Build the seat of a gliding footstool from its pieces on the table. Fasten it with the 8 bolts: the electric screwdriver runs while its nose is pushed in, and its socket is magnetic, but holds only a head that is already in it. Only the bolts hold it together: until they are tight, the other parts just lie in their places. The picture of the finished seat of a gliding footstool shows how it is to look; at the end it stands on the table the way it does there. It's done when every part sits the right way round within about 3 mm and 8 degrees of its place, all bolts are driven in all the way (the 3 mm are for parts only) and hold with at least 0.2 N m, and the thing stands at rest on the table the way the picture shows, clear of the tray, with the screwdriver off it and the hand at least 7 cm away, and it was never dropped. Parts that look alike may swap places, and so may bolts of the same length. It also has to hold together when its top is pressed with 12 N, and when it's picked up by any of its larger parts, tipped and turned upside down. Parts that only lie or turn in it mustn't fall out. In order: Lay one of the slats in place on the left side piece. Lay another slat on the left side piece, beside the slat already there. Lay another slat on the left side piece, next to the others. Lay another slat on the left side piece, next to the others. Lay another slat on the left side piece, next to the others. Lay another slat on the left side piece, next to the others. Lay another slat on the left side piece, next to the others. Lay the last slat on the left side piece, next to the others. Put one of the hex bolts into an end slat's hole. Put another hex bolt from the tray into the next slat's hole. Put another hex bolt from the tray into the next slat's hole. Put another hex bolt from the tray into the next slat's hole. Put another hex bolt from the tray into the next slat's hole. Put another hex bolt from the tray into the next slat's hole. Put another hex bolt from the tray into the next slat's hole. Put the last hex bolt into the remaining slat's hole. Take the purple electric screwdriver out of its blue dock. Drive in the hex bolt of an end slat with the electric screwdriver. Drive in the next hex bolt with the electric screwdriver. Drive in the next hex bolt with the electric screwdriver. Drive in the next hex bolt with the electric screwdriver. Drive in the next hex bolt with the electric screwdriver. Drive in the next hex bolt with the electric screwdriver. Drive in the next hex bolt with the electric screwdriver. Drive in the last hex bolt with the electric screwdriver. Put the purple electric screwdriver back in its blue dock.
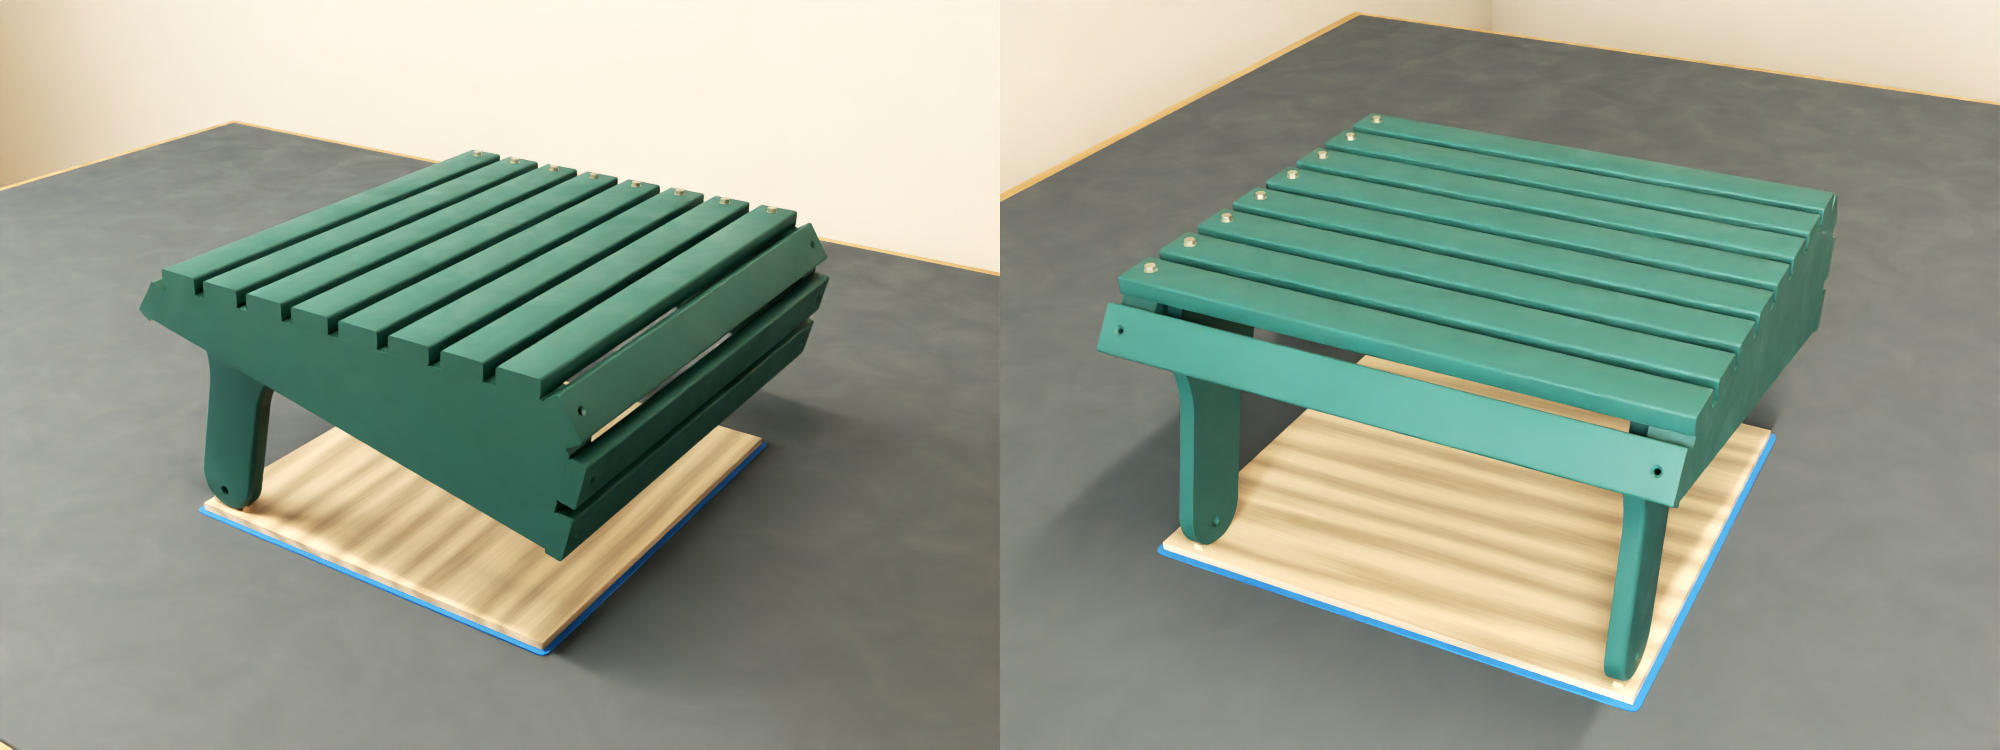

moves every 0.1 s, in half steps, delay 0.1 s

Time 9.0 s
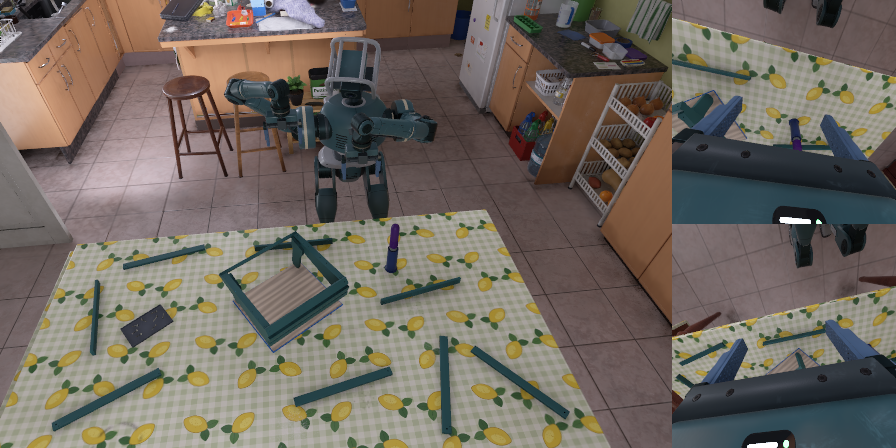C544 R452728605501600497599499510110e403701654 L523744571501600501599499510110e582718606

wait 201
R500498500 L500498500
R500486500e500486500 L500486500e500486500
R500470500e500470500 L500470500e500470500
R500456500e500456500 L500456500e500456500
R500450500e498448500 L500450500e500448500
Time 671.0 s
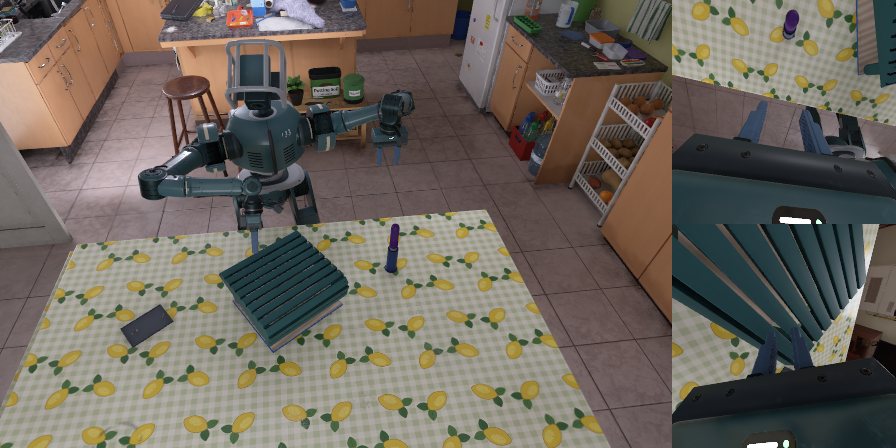C544 R431764498497584445514446417020e357709521 L542719555499600499401499488046e561699620

R410500455497562469500e421518533
R408502454497562469500
R405508458495562470500
R402514461492562472500
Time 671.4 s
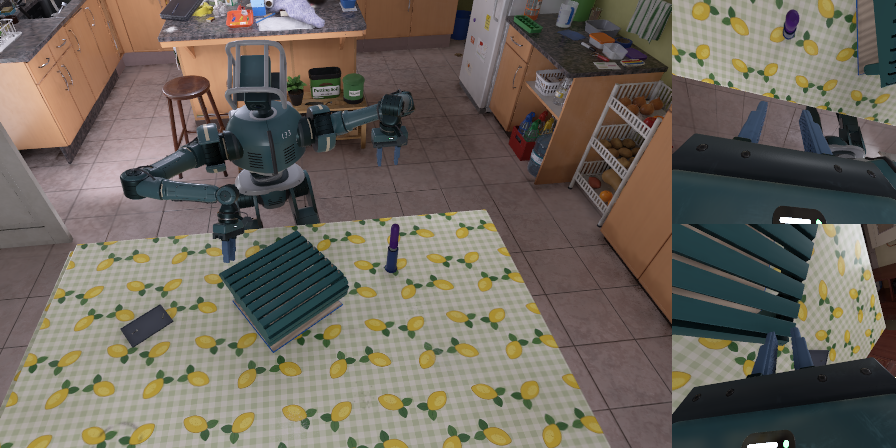C544 R410764487492584446462448424020e339715528 L542719555499600499401499488046e561699620

R405522460492562473500
R409528457491562475500e460518532
R412538455491560477500
R412544455488558479500
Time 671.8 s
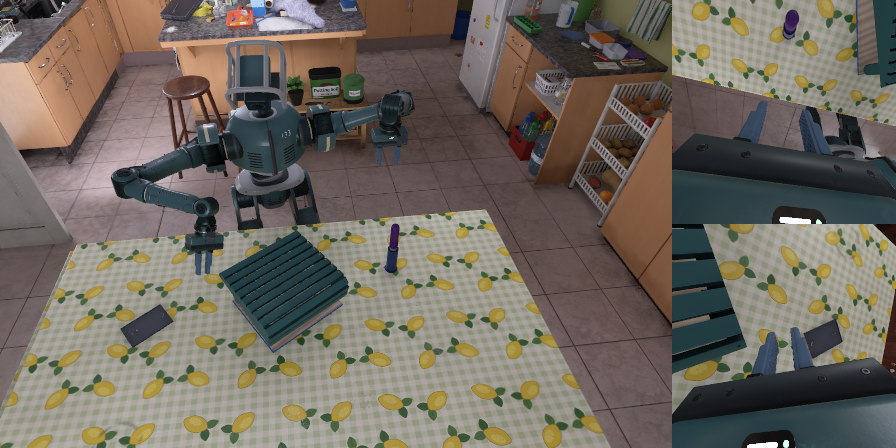C544 R389769477484583447422456455020e327720536 L542719555499600499401499488046e561699620

R411550457488558481500
R413552457486556480500
R413554459484556482500
R410554461483556484500e492514508
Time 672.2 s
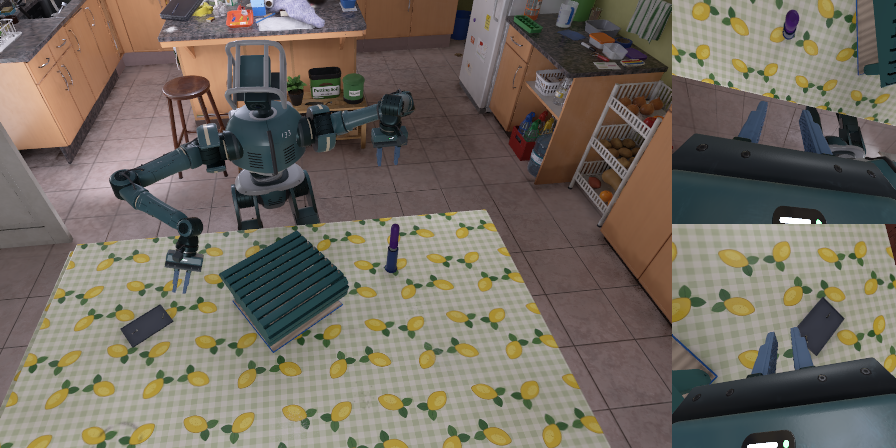C544 R369780468473581448405467497020e322725541 L542719555499600499401499488046e561699620

R412554461481554485500
R412554463480554487500
R414552464478554489500
R416548462478552491500
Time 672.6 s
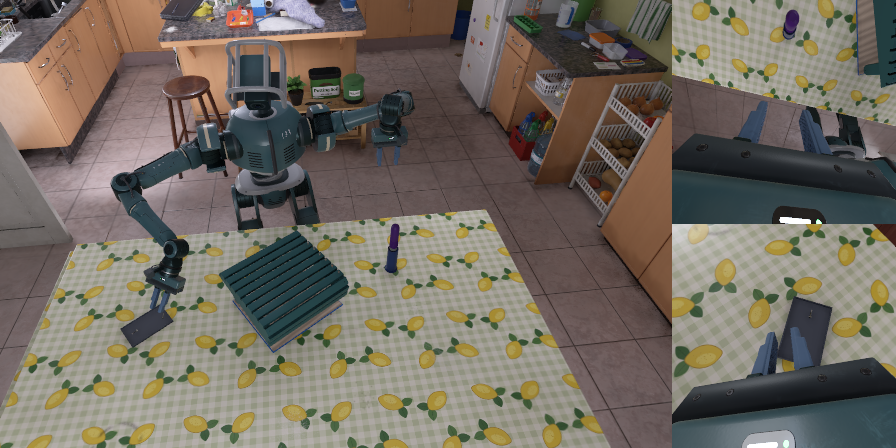C544 R348792460461578451411480540020e322729542 L542719555499600499401499488046e561699620

R414544462477548493500
R416540462477544493500
R435532471481534496500e518514484
R459522482486522497500
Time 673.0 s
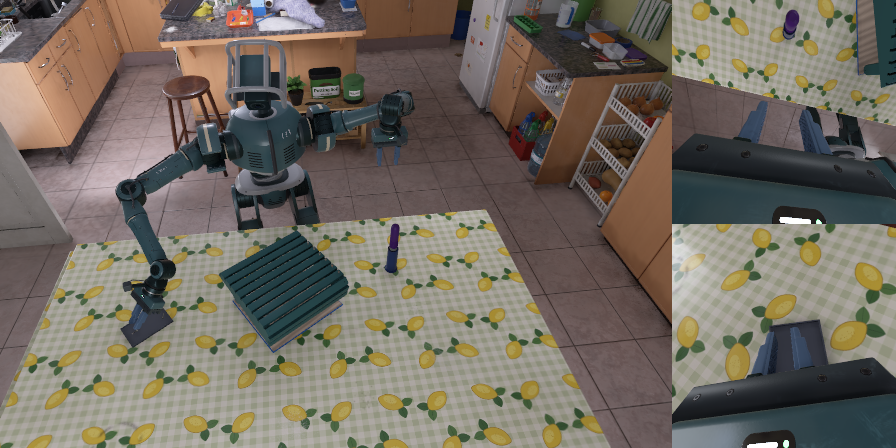C544 R330802452448572454430495571020e325735539 L542719555499600499401499488046e561699620

R484510490492510498500
hold
hold
R502500500500500500500
hold
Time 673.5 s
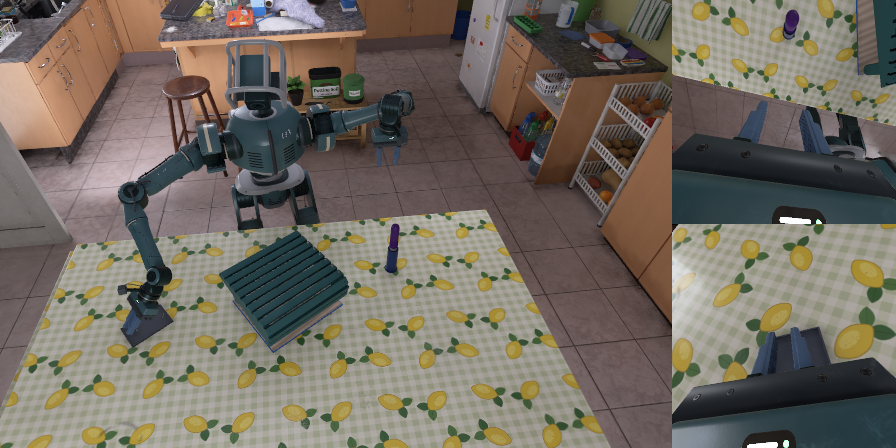C544 R326804451446571455435499576020e327736537 L542719555499600499401499488046e561699620

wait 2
B499500500
B492501502
B483503504
B479504504
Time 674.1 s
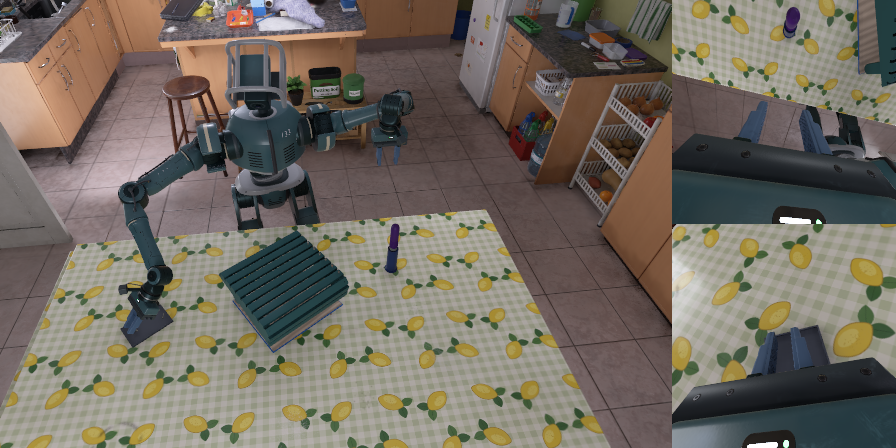C544 R326804452446571455435499576020e327736538 L542719557499600499401499488046e561699622

B485502502
hold
hold
hold
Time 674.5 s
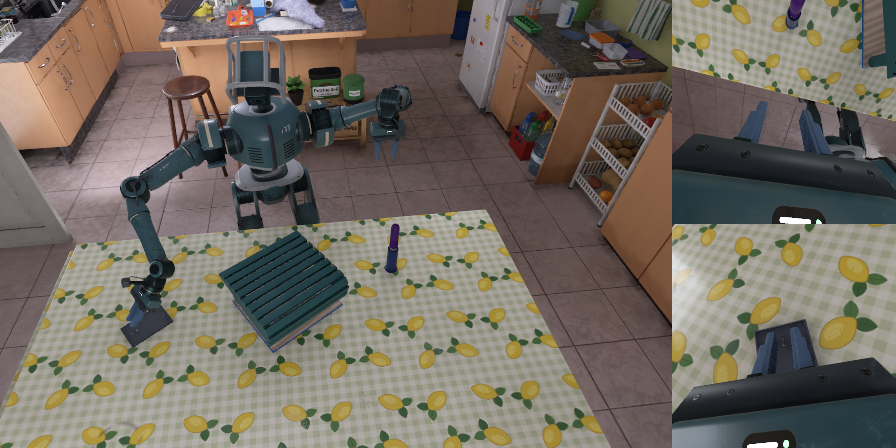C544 R326804457446571454435499576020e326736544 L542719563499600499401499487046e560699629

hold
R500498502
hold
hold
hold
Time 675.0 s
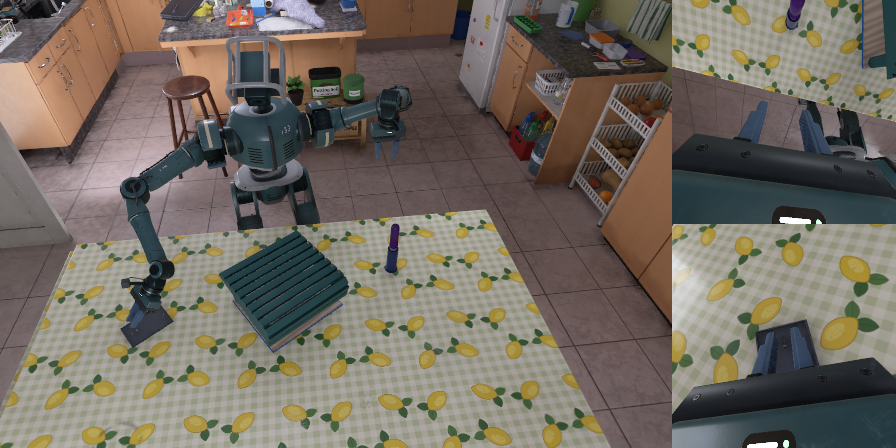C544 R327804457446571454435499576020e326736544 L542719563499600499401499487046e560699628

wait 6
R500504498
R501512496
R503520497
R504528499
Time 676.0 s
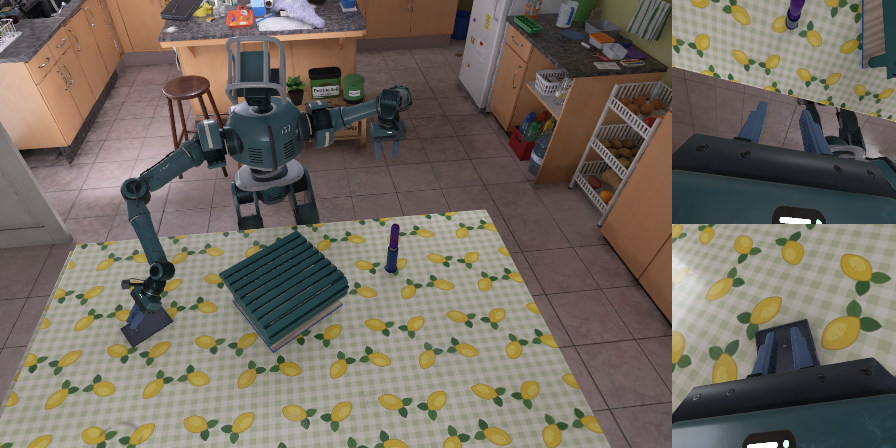C544 R327805457446571454435499576020e327736543 L542719563499600499401499487046e560699629

R501524502
R501512502
hold
R500500500
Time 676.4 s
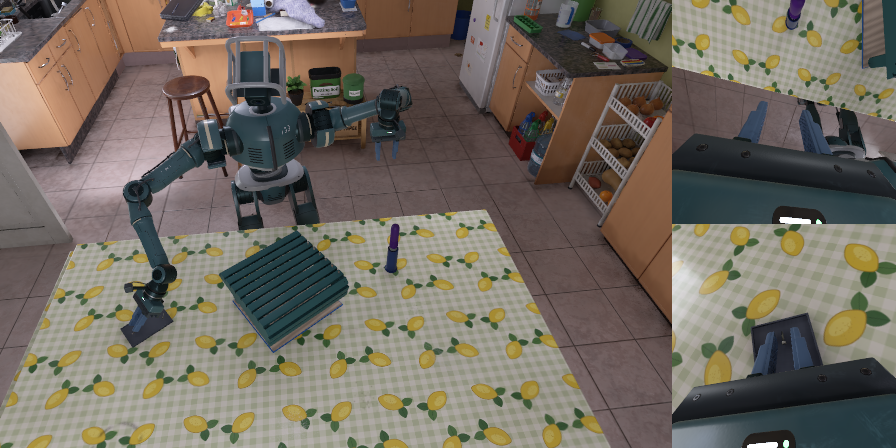C544 R327809457446571454435499576020e328738542 L542719563499600499401499487046e560699629

hold
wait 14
R500502498500500498493
R501506496
R499508494
